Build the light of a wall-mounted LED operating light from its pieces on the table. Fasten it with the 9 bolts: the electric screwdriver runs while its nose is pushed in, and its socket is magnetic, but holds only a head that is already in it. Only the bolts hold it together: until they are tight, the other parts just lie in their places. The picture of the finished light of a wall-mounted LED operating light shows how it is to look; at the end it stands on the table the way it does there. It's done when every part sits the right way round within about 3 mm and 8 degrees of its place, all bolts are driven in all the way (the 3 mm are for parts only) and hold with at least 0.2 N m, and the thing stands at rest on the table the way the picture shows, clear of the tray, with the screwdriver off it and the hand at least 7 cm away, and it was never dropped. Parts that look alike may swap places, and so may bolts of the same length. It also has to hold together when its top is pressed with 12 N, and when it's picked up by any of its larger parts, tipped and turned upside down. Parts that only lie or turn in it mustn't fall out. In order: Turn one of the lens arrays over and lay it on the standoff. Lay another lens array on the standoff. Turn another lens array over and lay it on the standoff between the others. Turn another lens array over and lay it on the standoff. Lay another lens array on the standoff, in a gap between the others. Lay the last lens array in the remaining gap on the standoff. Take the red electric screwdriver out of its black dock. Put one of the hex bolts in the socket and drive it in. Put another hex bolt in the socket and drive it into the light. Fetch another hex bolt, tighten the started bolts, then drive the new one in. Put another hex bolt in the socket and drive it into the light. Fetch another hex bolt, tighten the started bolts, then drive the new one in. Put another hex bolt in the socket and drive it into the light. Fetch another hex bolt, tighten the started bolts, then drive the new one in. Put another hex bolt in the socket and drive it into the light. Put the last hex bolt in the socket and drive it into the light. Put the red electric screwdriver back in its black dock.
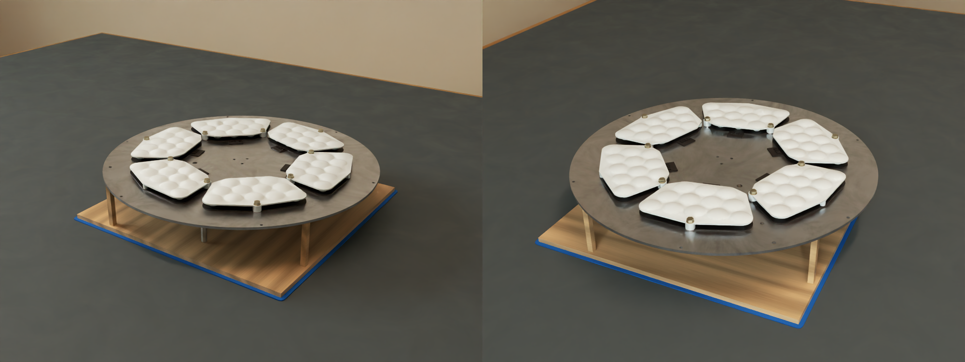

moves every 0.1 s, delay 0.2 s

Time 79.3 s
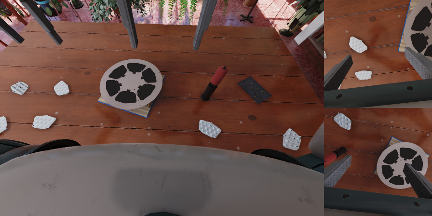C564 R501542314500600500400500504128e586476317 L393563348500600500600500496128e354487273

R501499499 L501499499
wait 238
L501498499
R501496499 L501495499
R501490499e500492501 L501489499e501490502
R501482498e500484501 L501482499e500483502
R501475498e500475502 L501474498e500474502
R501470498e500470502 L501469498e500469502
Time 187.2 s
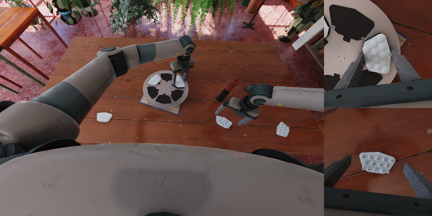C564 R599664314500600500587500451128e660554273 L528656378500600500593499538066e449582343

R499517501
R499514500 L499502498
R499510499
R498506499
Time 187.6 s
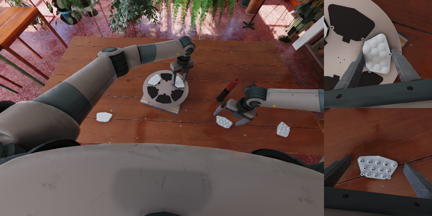C564 R599671315500600500587500451128e658555276 L527657378499600499593501538066e450582342

R498503499
hold
hold
R499499499500500499460
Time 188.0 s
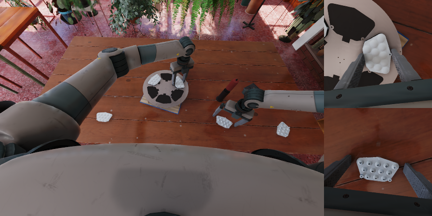C564 R599673315500600500587500451128e658557278 L527658378499600500593501538066e450582342

R499499499500500499460
R499499499500500500460
R499499499500500500490
R500499499500500500490
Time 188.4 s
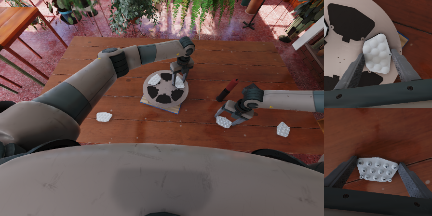C564 R599673315501600500587499451102e657557278 L527658378499600500593501538066e450582342

R499499499500500500490
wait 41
L498499499501500499500
hold
hold
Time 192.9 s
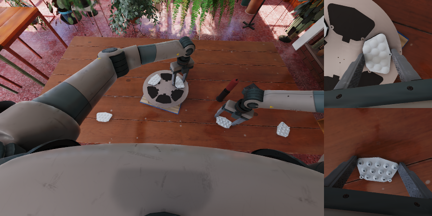C564 R599673315500600499587500451102e657557278 L527658378499600500593501538066e450582342

hold
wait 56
R500498500 L499499499500500500514
R500495499 L499499499500500500513
R499489500
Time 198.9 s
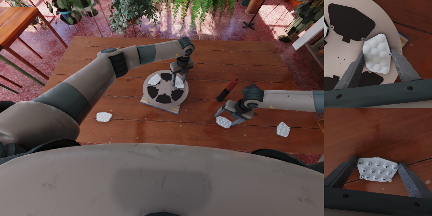C564 R599673315500600499587500451102e657557278 L527658378500600500593500538066e449582342

R497481500501499501500
R492472501501498503500
R484465502501495509500e506484487
R473460506502490515500 L499497499
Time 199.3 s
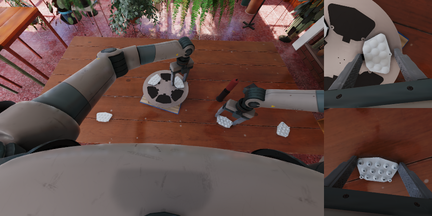C564 R599671315500600500587500451102e658556277 L527658378500600500593500538079e449582342

R459457508503485524500 L499494499
R449455511505482530500 L498489498
R443454514507480534500 L498480497500499498500
R441453517510479536500 L498473494500498495500
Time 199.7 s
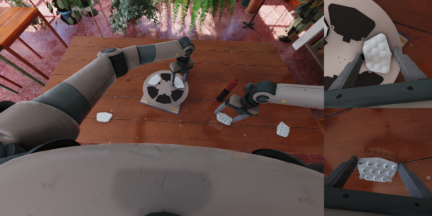C564 R592659317486599501590513460102e660551271 L527658378500600500593500538079e449582342

R441451518513480536500 L497467489499495489500
R441449518516481537500 L496464482498493482500
R442447518518483537500 L493463473496489472500
R442447518519485537500 L492462465495487465500
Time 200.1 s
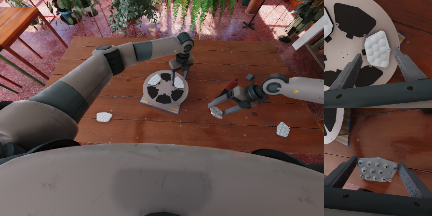C564 R573645322449586501585550483102e662550267 L527650376505600500592495540079e444580344

R443448517520487536500 L491462458492485460500
R444448517522489536500 L491460455490485458510
R447448518523491537500 L491458454488486457500e422550446
R450448518524493536500 L491456454487487457500
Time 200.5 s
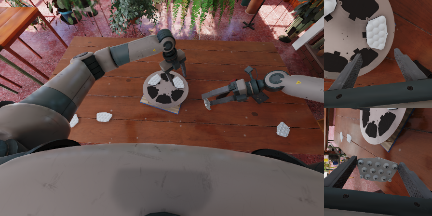C564 R557630327422563503563578507102e661554267 L525640368533594499582472550079e419587339

R455452516522495534500e485543518 L490456455485488457500
R461458513520497529500 L489455456484490457500
R471468510515499522500 L488454457483492457500
R480478506510500515500 L488455459483494458500
